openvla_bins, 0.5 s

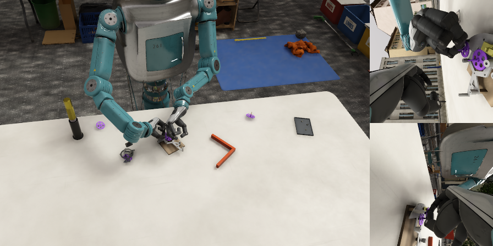R -86 49 1428, 63 48 61, 4 -81 59, 0, tips 17 38 106, 19 52 108, 7 44 67. L -18 70 1334, 36 92 -12, 70 -19 69, 9, tips 18 -30 106, 18 -65 108, 6 -43 74. Base. Camera 1876, 4 -69 -72

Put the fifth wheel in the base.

125 134 135 113 132 92 0 128 128 128 128 128 128 128 128 128 128 128 128 128 128 128 23 128 128 128 128 128 128 128 128 128 128 128 128
